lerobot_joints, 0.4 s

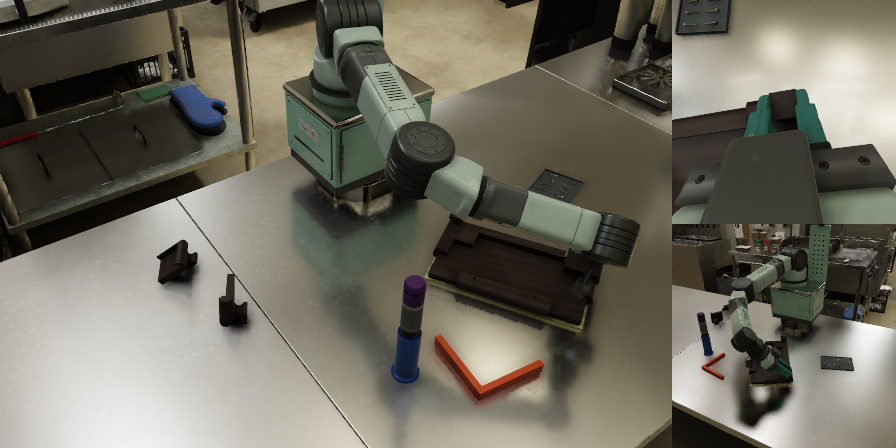R joints 21 103 84 61 -52 74 -90, 525 192 66, -36 61 -70, 86 50 -1, 28. Camera 972 -709 882, -63 42 -65, 56 83 0
{"j1.pos": 21.5, "j2.pos": 102.9, "j3.pos": 83.6, "j4.pos": 61.4, "j5.pos": -52.0, "j6.pos": 74.3, "j7.pos": -90.3, "grip.pos": 29}

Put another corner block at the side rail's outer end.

{"j1.pos": 21.9, "j2.pos": 103.6, "j3.pos": 83.1, "j4.pos": 61.2, "j5.pos": -52.2, "j6.pos": 74.0, "j7.pos": -91.2, "grip.pos": 0}
